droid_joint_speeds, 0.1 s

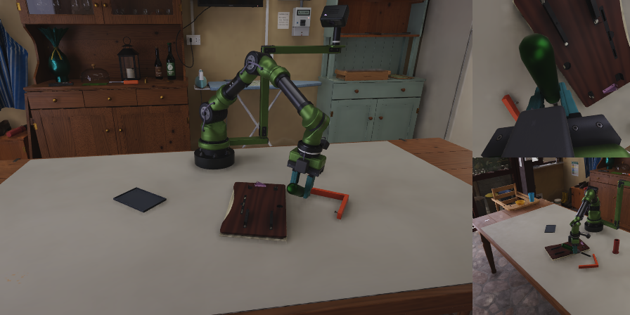R joints -37 45 -15 76 -14 79 40, 443 220 70, -7 -10 -99, -64 -76 12, 33. Camera 1257 -93 507, -92 14 -36, 15 99 0

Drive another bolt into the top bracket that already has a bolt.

[0.19, -0.38, 0.22, 0.64, 0.49, -1.02, -0.18, 1.00]
